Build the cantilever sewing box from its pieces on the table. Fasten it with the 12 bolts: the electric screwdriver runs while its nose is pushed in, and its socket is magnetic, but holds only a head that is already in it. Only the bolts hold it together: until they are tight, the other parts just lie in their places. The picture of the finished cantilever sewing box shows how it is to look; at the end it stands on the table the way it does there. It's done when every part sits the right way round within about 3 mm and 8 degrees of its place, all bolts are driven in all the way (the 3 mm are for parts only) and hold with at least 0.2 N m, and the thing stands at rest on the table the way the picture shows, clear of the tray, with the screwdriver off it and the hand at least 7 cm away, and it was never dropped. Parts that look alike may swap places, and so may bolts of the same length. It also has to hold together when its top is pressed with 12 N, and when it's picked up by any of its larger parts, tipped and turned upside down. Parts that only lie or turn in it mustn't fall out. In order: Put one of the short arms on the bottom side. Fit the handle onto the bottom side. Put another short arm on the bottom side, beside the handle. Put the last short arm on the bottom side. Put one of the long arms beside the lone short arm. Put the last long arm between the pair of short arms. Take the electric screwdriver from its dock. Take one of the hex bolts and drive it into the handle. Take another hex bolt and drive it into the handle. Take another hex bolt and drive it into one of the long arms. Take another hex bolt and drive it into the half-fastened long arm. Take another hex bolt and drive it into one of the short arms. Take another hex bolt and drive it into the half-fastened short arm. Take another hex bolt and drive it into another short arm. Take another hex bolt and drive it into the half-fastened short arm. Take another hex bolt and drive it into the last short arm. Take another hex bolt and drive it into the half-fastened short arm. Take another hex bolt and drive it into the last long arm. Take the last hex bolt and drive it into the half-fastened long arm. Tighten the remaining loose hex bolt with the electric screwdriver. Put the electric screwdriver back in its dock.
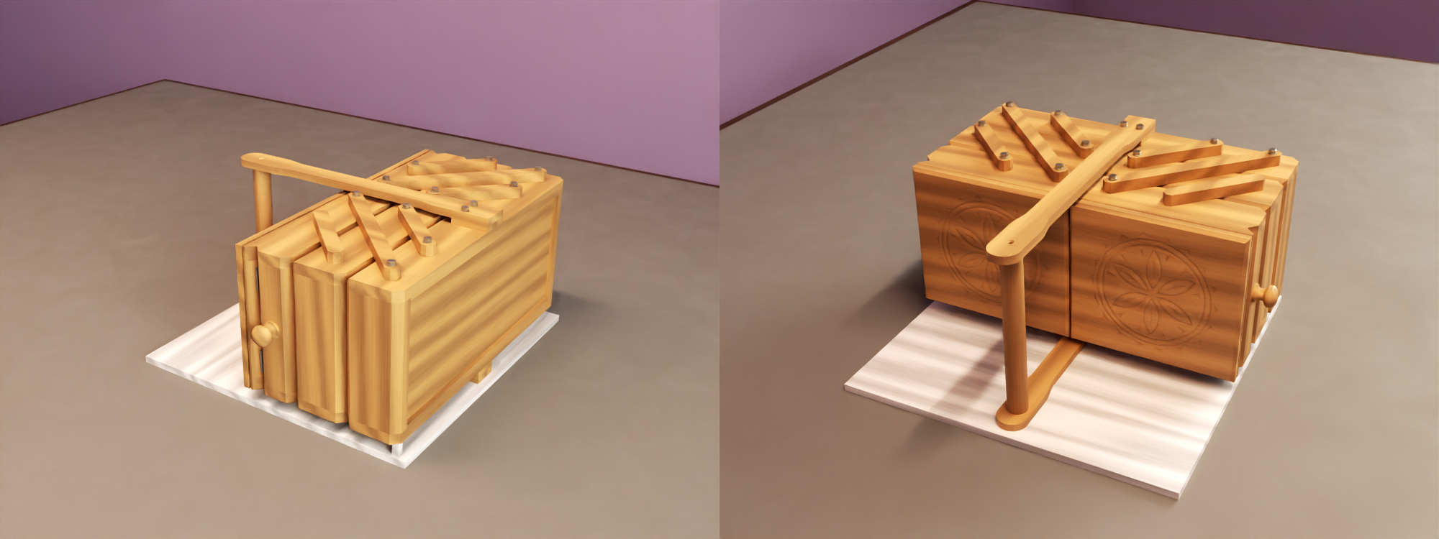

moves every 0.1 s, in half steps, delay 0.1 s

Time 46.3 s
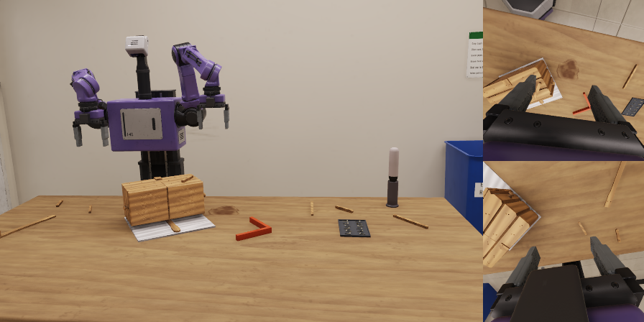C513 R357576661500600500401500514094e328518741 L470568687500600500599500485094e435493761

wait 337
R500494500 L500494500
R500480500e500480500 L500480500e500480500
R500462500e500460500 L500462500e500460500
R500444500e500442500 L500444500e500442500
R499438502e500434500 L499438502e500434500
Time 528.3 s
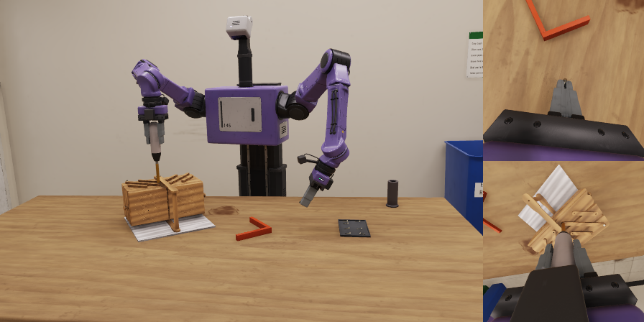C513 R420572639500600500401500515035e400511721 L545626618449586506511499599002e584509659

L353458527505502549500
R500508500 L355458528506502547500
L356456526506502547500
L358454527505502549500
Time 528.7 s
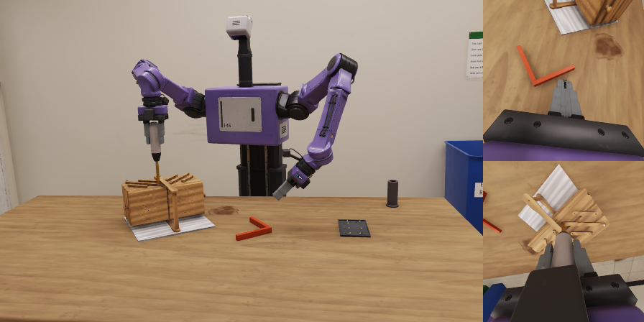C513 R420572639500600500401500515035e400511721 L521620622429570510513499599002e590515658

R498508499 L358454527505500549500
L359452525505500549500
L360452526505500549500
L361452524505500549500
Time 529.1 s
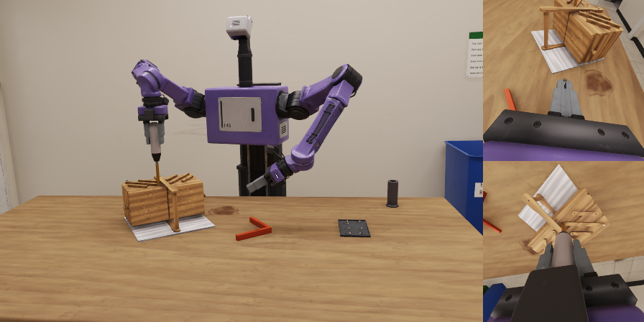C513 R420572639500600500401500515035e400511721 L498613627414549513514499599002e592525653

L363452525505500549500
R500508500 L379458521506500542500
L406466517504500534500
L438478509504498523500
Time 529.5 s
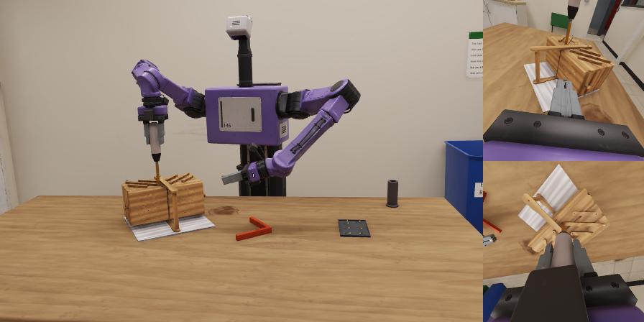C513 R420572639500600500401500515035e400511721 L476605631405525515516500599002e588538647

hold
R500508500
hold
L498500499499500502500
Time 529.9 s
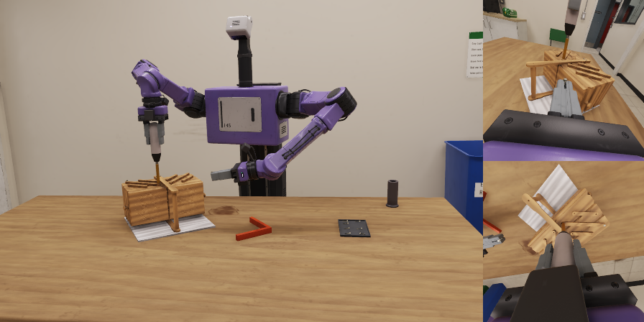C513 R420573639500600500401500515035e400511721 L469603632402516515515500599002e585543646

hold
hold
hold
hold
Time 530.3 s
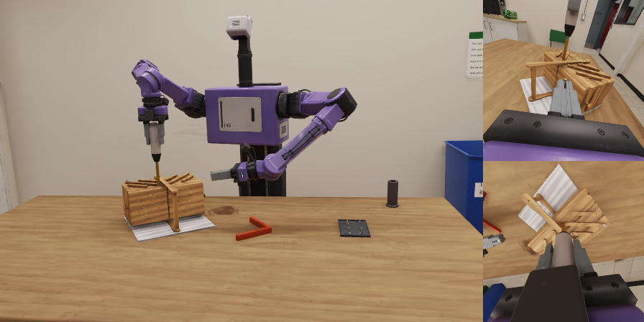C513 R420573639500600500401500515035e400511721 L469602632402515515515500599002e585544645

hold
hold
hold
hold
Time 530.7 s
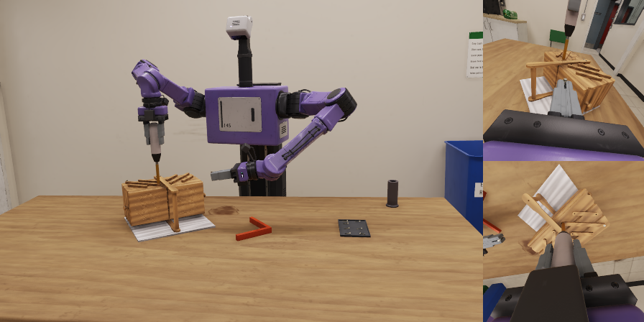C513 R420573639500600500401500515035e400511721 L469602632402515515515500599002e585544645

hold
hold
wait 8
R500506500
R500496500
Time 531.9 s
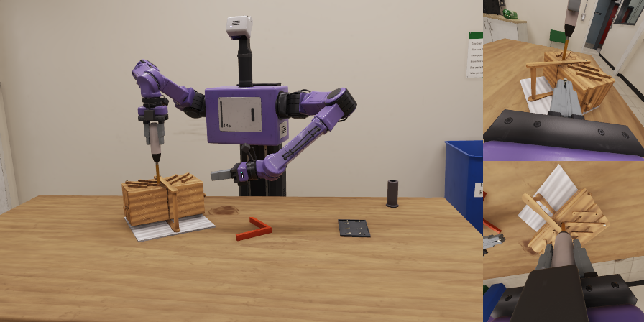C513 R420573639500600500401500515035e400511721 L469602632402515515515500599002e585544645

R500482500
R492476502
R483478507e492500510
R456472517
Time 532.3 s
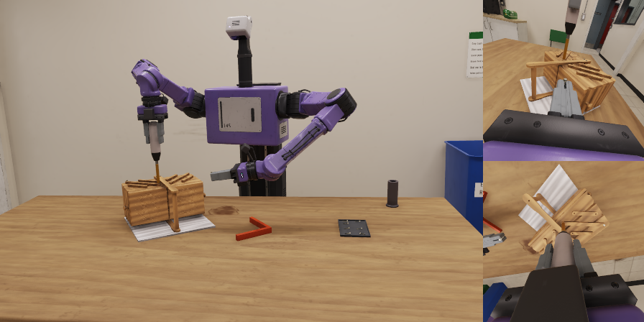C513 R419571639501600500401501515035e400511721 L468603632402515515515500599002e586544645

R432476529
R407480536
R392486539e456512547
R389488540
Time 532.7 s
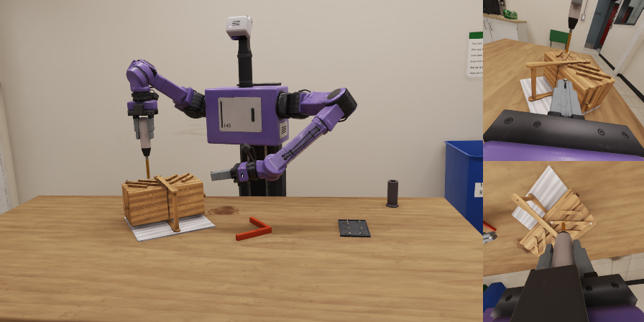C513 R406567644501600500401501515035e394511728 L468603632402515515515500599002e586544645

R392488539
R409490532
R432494524 L502500501
R460498515
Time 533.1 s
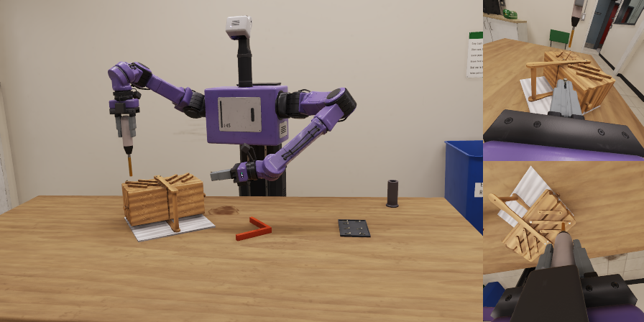C513 R392566649501600500401501515035e390513733 L468603632402515515515500599002e585544645

hold
R494498503
hold
hold
hold
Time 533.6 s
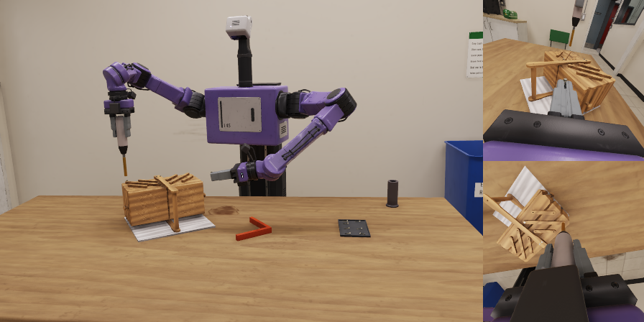C513 R388566650500600500401500515035e389514735 L468603632402515515515500599002e585544645

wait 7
R503500504
R504504509
R504508509
R503510506
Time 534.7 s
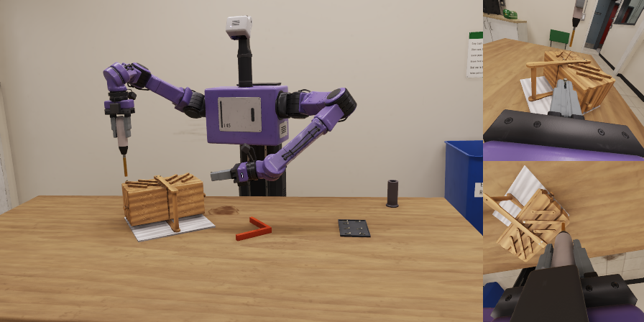C513 R388567651500600500401500515035e388514735 L468603632402515515515500599002e585544645

R501512503e493510501
R500514500
R500514500
R502512501
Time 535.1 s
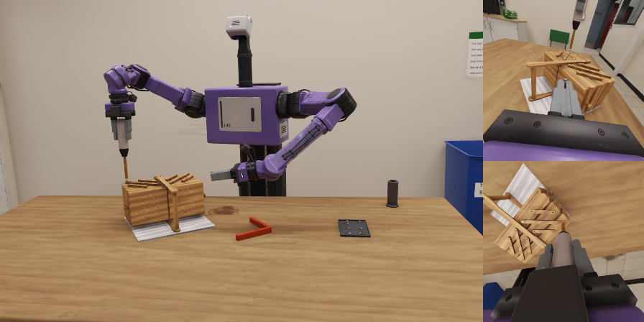C513 R388570651500600500401500515035e387515736 L468603632402515515515500599002e585544645

hold
R501502503
hold
R500500500
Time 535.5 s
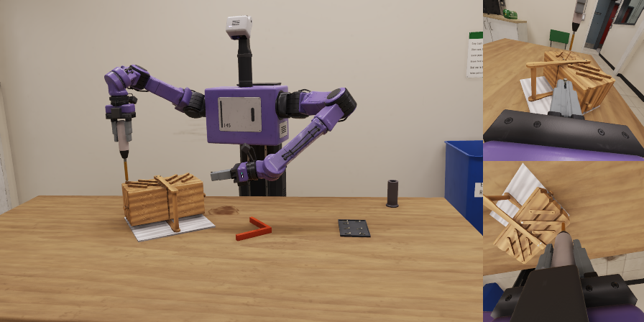C513 R388571651500600500401500515035e387516736 L469603632402515515515500599002e585544645

hold
hold
hold
hold
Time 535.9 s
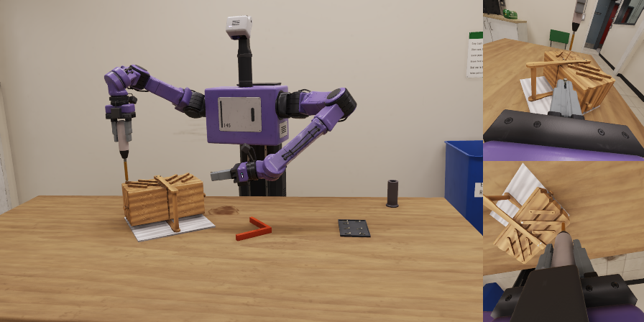C513 R388571651500600500401500515035e387516736 L468603632402515515515500599002e585544645

R500502500
R500504500
R500508500
R500512500
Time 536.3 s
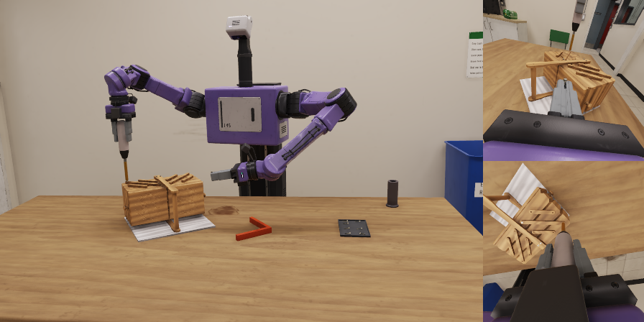C513 R388571651500600500401500515035e387516736 L469603632402515515515500599002e585544645

R500514500
R500514500
R500514500
hold
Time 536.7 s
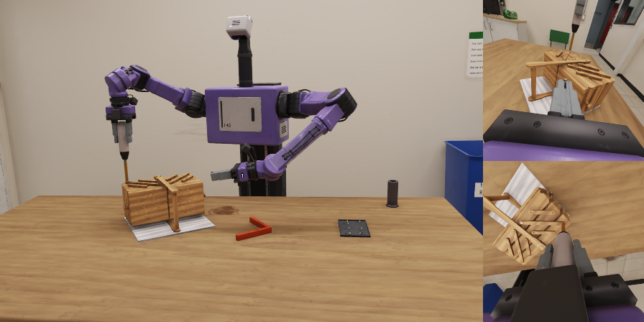C513 R388572651500600500401500515035e387516736 L469603632402515515515500599002e585544645

hold
hold
hold
hold
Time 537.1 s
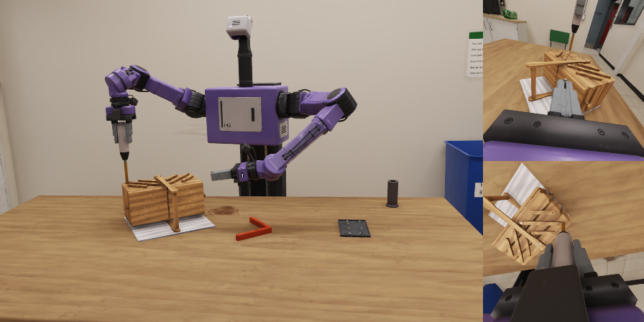C513 R389572651500600500401500515035e387516736 L469603632402515515515500599002e585544645

hold
hold
hold
hold
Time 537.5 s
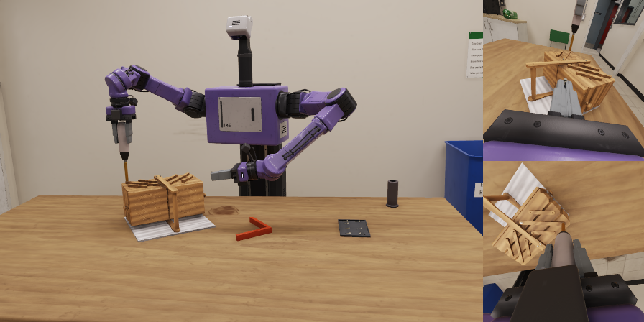C513 R388572651500600500401500515035e387516736 L469603632402515515515500599002e585544645

hold
R500508500
hold
hold
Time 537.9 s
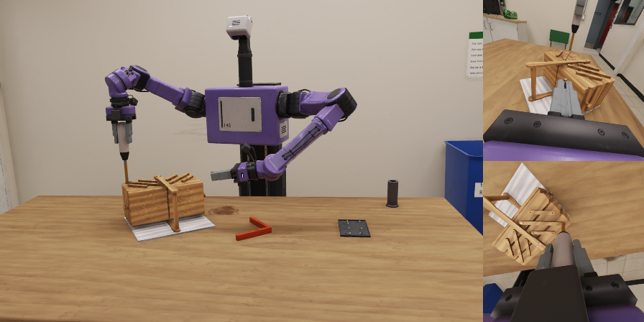C513 R389573651500600500401500515035e387516736 L469603632402515515515500599002e585544645

R498508499
hold
hold
R500508500
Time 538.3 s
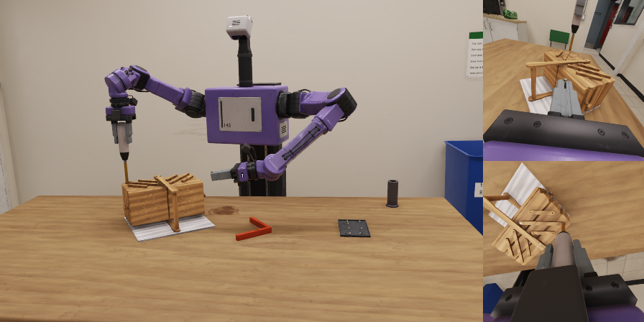C513 R388573651500600500401500515035e387516735 L469603632402515515515500599002e585544645

hold
hold
hold
hold
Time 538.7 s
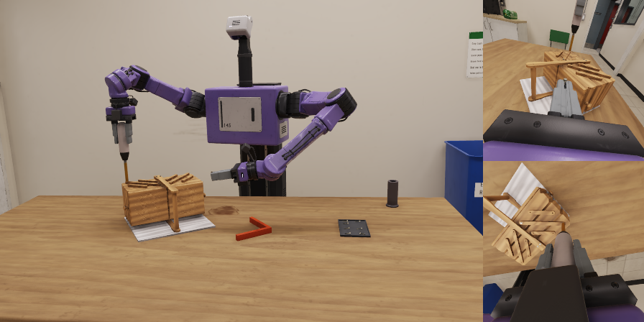C513 R388573651500600500401500515035e387516736 L469603632402515515515500599002e585544645

hold
hold
hold
hold
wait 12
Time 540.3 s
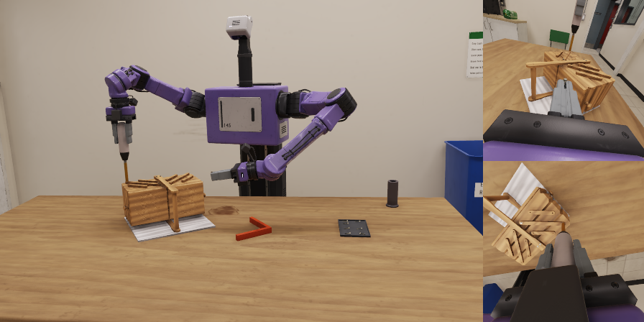C513 R388573651500600500401500515035e387516736 L469603632402515515515500599002e585544645

hold
hold
hold
hold
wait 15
